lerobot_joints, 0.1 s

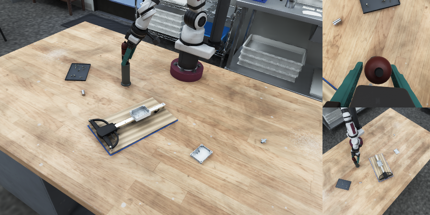R joints 24 11 136 -48 31 82, 260 -190 893, 7 -34 -94, -98 -21 0, 56. Camera 1030 378 1448, -68 -33 -66, -50 86 8
{"j1.pos": 23.6, "j2.pos": 11.1, "j3.pos": 135.9, "j4.pos": -47.9, "j5.pos": 30.7, "j6.pos": 81.8, "grip.pos": 70}

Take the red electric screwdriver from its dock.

{"j1.pos": 25.0, "j2.pos": 12.5, "j3.pos": 134.7, "j4.pos": -48.9, "j5.pos": 29.7, "j6.pos": 82.0, "grip.pos": 70}
